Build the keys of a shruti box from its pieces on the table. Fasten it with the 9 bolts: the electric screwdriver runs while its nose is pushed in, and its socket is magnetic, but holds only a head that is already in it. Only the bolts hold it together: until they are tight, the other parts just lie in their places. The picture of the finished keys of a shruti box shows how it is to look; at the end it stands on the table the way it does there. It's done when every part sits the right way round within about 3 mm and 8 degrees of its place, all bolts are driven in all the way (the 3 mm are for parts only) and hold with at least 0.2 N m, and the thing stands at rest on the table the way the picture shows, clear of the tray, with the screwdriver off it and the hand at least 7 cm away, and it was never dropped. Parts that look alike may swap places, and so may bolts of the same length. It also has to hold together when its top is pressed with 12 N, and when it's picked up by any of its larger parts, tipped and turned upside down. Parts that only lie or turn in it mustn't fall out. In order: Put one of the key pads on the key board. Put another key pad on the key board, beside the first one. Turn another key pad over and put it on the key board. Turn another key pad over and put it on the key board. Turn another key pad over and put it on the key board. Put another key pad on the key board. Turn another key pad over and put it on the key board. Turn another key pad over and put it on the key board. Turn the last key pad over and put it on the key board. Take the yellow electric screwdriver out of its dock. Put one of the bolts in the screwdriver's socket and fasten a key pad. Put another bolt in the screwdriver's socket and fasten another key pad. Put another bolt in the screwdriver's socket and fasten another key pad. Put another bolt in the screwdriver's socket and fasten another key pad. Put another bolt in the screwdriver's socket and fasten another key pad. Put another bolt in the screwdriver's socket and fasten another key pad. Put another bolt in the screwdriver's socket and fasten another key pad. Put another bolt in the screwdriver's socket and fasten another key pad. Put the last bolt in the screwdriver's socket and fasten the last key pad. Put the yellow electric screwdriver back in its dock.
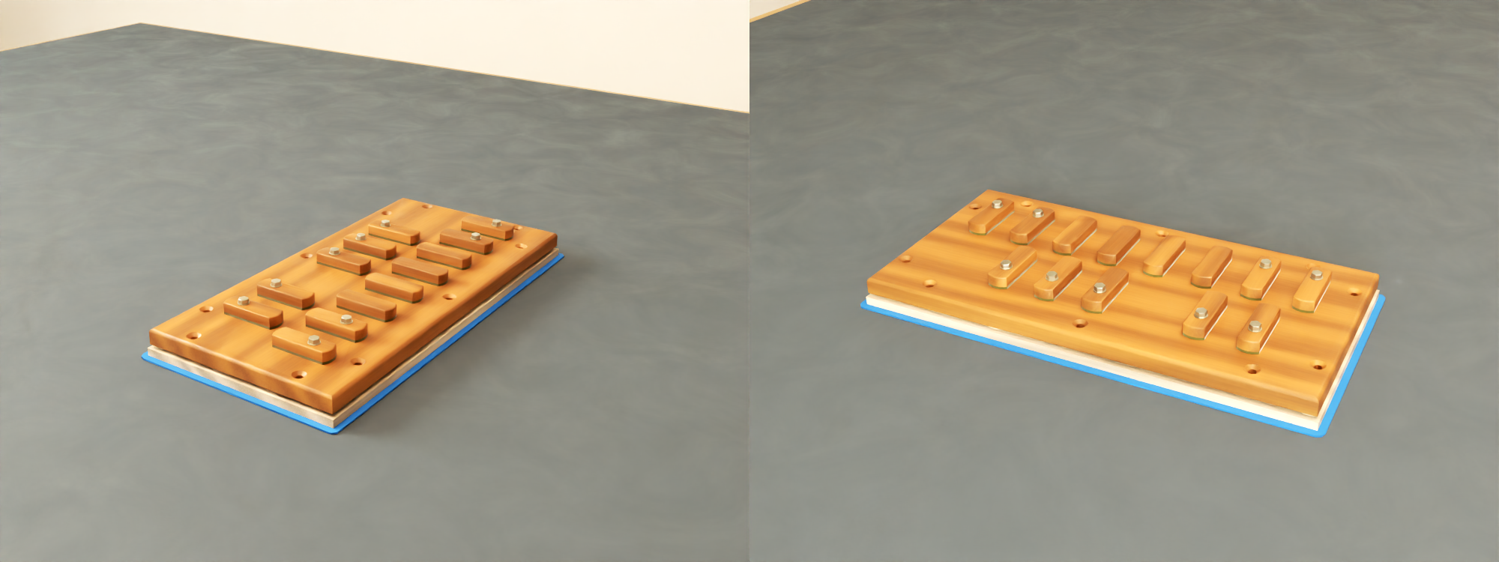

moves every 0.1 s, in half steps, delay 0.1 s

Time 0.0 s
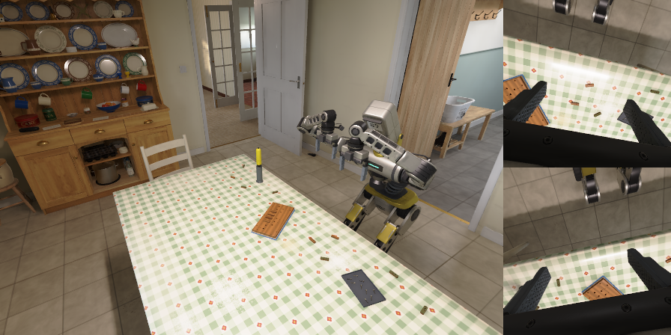C528 R596665589499600500552501414110e579644651 L608658520500600500551500414110e662636485

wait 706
R500498500 L500498500
R500490500 L500490500
R500474500e500474500 L500474500e500474500
R500460500e499456502 L500460500e501456498
R500450500e498444501 L500450500e499444496
R500444500e498440501 L500444500e499440496
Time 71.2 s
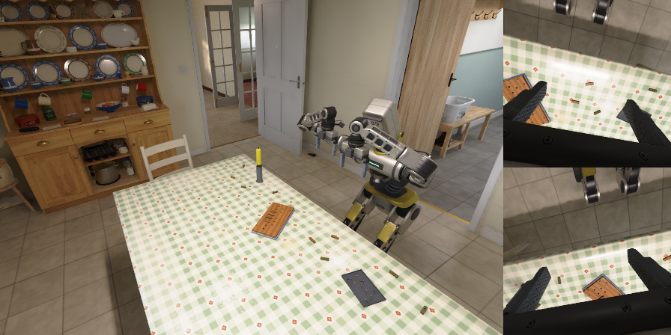C528 R596660589499600500552501414110e579639651 L608653520500600500551500414110e662631485

R500438500e496434501 L500438500e497434495
R500438500e494432500 L500436500e496432491
R500444500e489436501 L499442502e495434488
R500452500e487442502 L499452502e494440484
R500464500e487452502 L500464500e493452481
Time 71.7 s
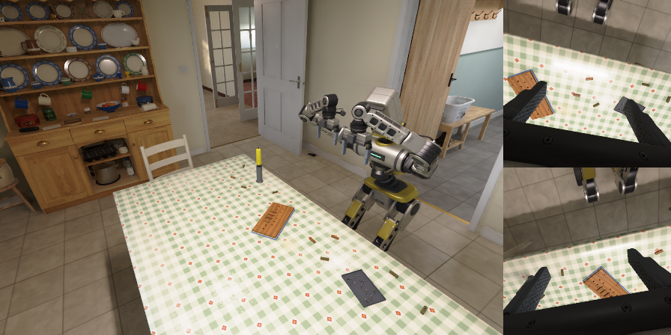C528 R596644589499600500552501414110e580624650 L609637520500600500551500414110e663616487

R500478500e485468502 L498478499e493468481
L498492499e494484484
L500500500
hold
hold
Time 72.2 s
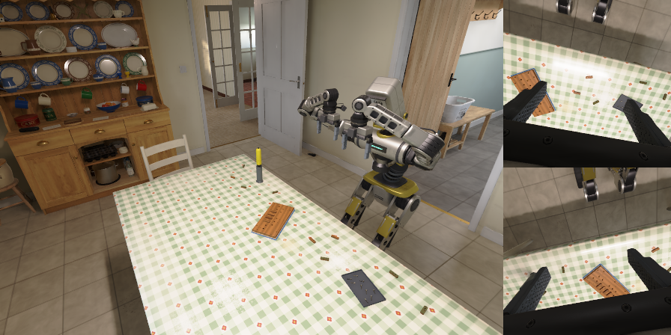C528 R596638589499600500552501414110e579617651 L608632520500600500551500414110e662609484

hold
hold
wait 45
B500500499
R499500502 L497500503 B501500494
R500500508500502500500 L491500508500502500500 B503500486
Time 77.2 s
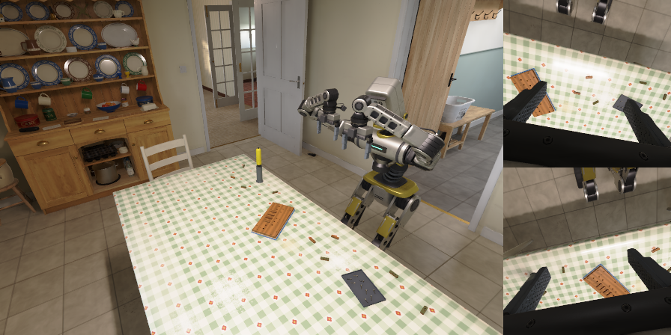C528 R596638589499600500552501414110e579617651 L608632520500600500551500414110e662609484

R499500516500506500500 L485500515500506500500 B504500476
R500500521500508500500 L484500518500508500500 B505500468
R502500523500508500500e510500524 L484500520500508500500 B507500460
R504500522500508500500 L484500520500508500500 B508500453
R502500521500506500500 L486502521500508500500 B509499446
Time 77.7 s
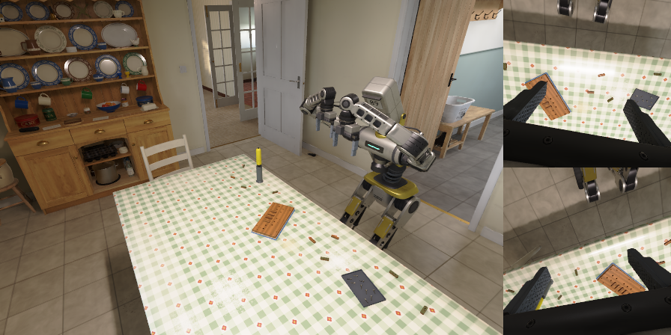C528 R595638601499600501538501408110e585617664 L597632530500600500538500407110e647609489

R505500520500506500500e515500521 L488500521500506500500 B510499440
R505500518500506500500 L490500520500506500500 B511499434
R506500514500506500500 L493500517500506500500 B512499429
R507500512500506500500e513498514 L494500515499504502500 B513499424
R505500512 L496500515499504502500 B513499421
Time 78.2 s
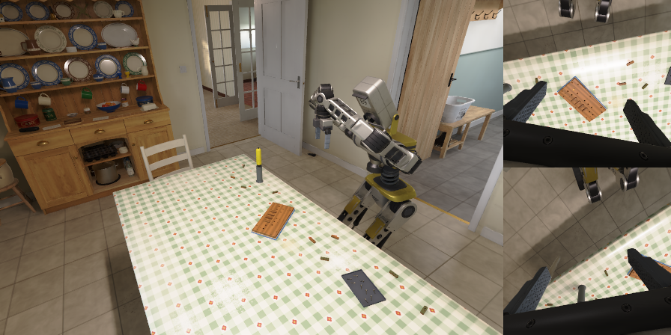C528 R597638623499600501510501400110e604618686 L579632554501600500509500400110e617609503

R506500510500504500500 L498500514500504500500 B513499419
R505500505 L497500510 B514499418
R503500503 L498500506500502500500 B514499418
R501500502 B514499418
B513499419
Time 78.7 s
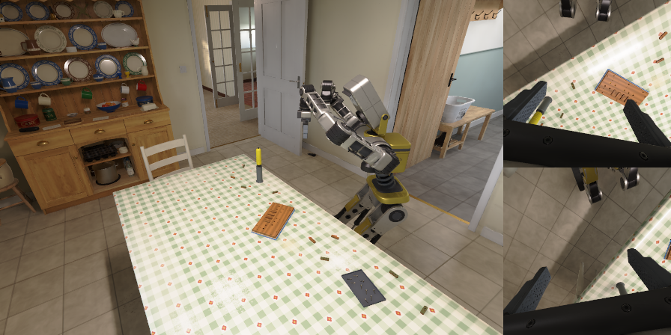C528 R606639646500600501477501403110e632618703 L566632587501600500476500403110e587609527

R500498500 B513499421
R497500497 L499500496500498500500 B513499424
R493500496500498500500 L498500491 B512500428
R491500495500496500500 L497500489500496500500 B511500434
R491498493500496500500 L498498485 B510499439
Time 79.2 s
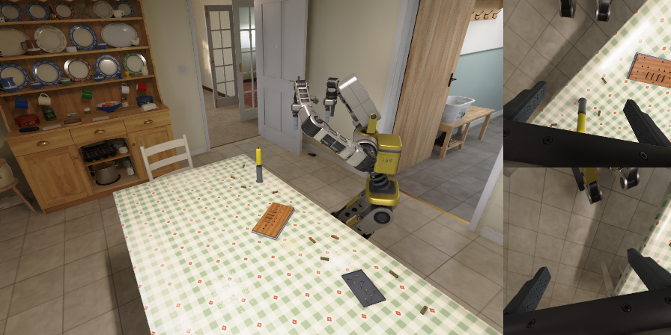C528 R618639662500600501450501413110e661618710 L564632618501600499449500414110e566609553

R489500495500496500500 L496500484500496500500 B509499445
R487500494500494500500 L494500484500494500500 B508500452
R484500491500494500500e477500500 L491500481500494500500 B507500460
R482500491500494500500 L490500478502494501500 B506500467
R481500495500494500500 L490500478500492500500 B504500475
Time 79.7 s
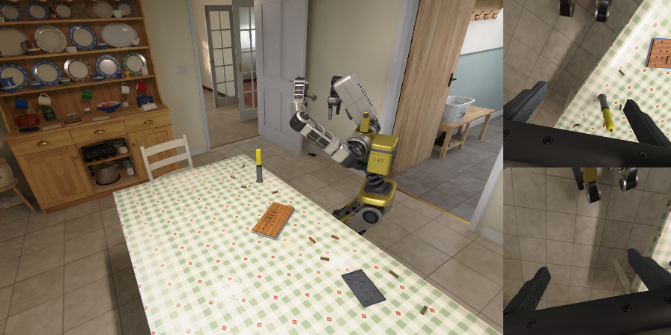C528 R626638670500600501437500422110e677617709 L565632634500600499437500423110e555609571

R481500495500492500500e475502499 L490500478500492500500 B503500484
R479500492500492500500 L488498476500492500500
R477500492500492500500 L487500473500492500500 B501500502
R478500490500492500500 L489500474500492500500e494498471 B501500510
R478500490500492500500 L489500474500492500500 B503500518
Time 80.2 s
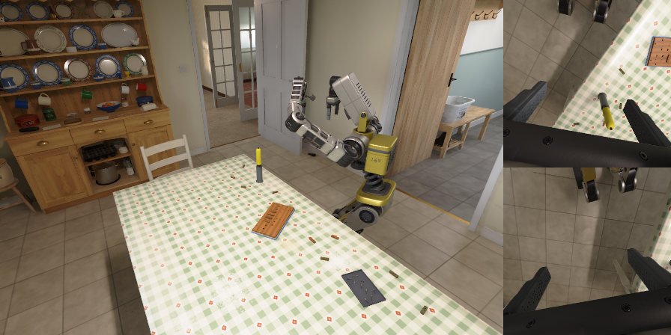C528 R624638670500600500439500421110e675617709 L563632633500600499439500421110e551610570

R477500492500492500500 L488500476500492500500 B504500527
R477500492500492500500 L488500476500492500500 B506500535
R480500490500492500500 L491500474500494500500e497498472 B507500543
R480500488500494500500 L493500475500494500500 B508500550
R482500489500494500500 L494500476500492500500 B509501557
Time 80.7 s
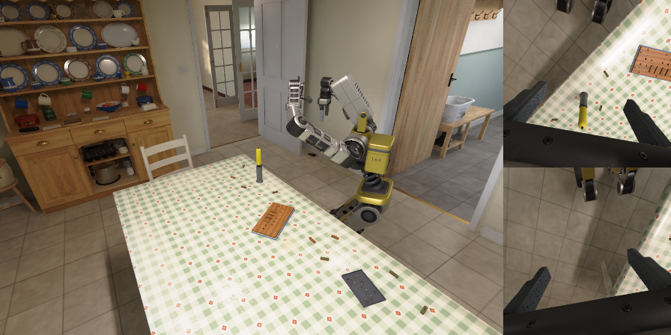C528 R608638665500600500455500411110e654616710 L555632617500600500454500411110e551610553

R484500489500494500500 L496500476501494498500 B510501563
R487500488500494500500 L498500479501494498500 B511501568
R489500488500494500500 L499500483500494500500e505496483 B512500572
R490500491 L500500485 B513501576
R492500491500496500500 L501500488498496499500 B513501579
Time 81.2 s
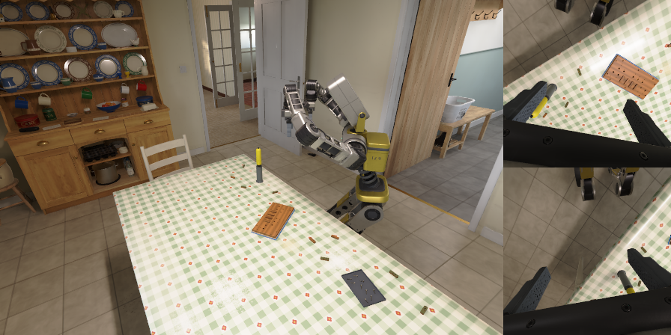C528 R583638650500600500483500401110e616615706 L547632589501600500483500402110e559610527

R494500492 L501500488 B513501582
R497500495501498502500 L501498490500498500500 B513501583
R499500496499498502500 L502498492 B513501583
R499500496500498500500 L501500496 B513501582
R500500500 B513501581
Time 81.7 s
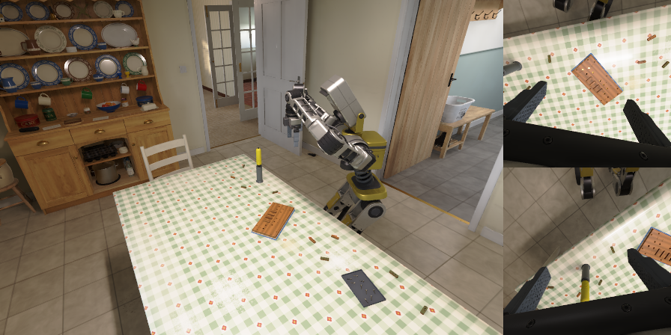C528 R561638627499600500516500401110e575614691 L547632557501600500515500401110e578610502

L499500504 B513501578
R501500504500502500500 L498500506 B512501575
R502500509 L496500507500502500500 B512501571
R503500511500504500500 L493500509 B511500567
R501500511500504500500 L490500512500504500500 B510500561
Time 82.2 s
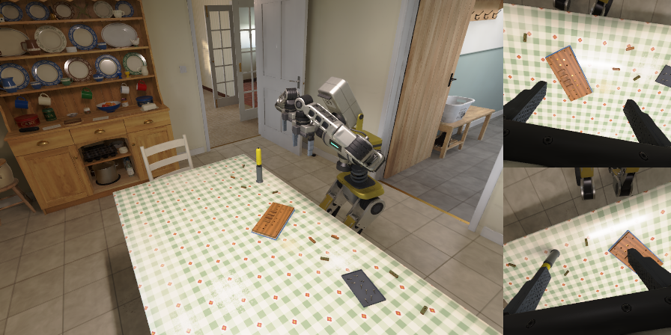C528 R549638605500600501541501409110e544615667 L554632534501600500541500409110e600610487

R501500513500504500500 L490500514500506500500 B508501555
R502500515500506500500 L490500514500506500500 B508501548
R501500517500506500500 L488500513500506500500 B507500540
R498500520500506500500 L483500516500506500500 B505500533
R498500522500506500500 L482500518500506500500 B504500525
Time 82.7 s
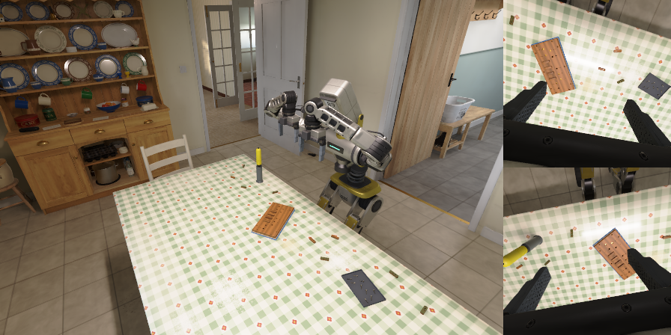C528 R544638587500600501557501418110e527615650 L561632518500600501556500417110e614610483

R500500521500508500500 L484500518500506500500 B503500516
R500500521500508500500 L481500517500508500500 B501500508
R498500522500508500500 L480500519498508499500 B505500502
R501500519500506500500 L485500515500506500500 B514500500
R497500512500504500500 L488500507500504500500 B519500500
